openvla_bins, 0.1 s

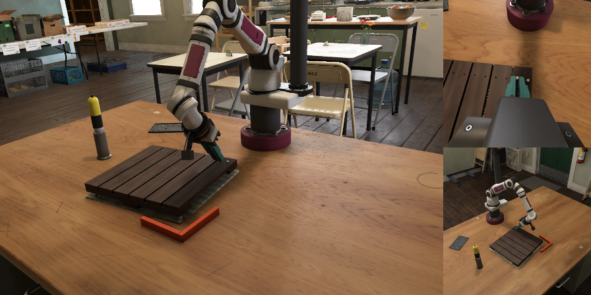R -12 25 1089, 32 50 81, 88 15 -45, 6. Camera 506, -7 -92 -38

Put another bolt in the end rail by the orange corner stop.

128 129 128 129 128 129 67
